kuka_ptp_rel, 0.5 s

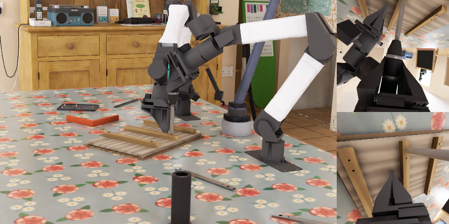R joints 51 1 132 23 93 103, 257 0 29, 30 30 -91, 72 55 42, 0. L joints 49 -31 132 23 88 0, 265 60 175, 53 -65 -55, 77 64 -2, 34. Camera 938 1542 473, -40 -89 -22, -92 40 2

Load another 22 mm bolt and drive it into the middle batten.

L: PTP_REL {A1 -0.03, A2 -0.06, A3 0.27, A4 -0.24, A5 -0.04, A6 -0.01}
L: GRIP(24.4)
